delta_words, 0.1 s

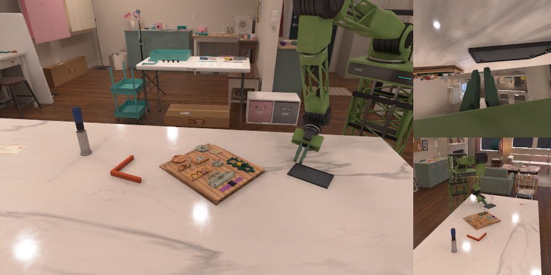R 353 560 882, -48 54 -69, 86 14 -50, 10. Base. Camera 593, 0 45 89, 100 0 0

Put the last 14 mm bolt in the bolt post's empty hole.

R left 10 down 8 near 15 tipaway 0 B500500500
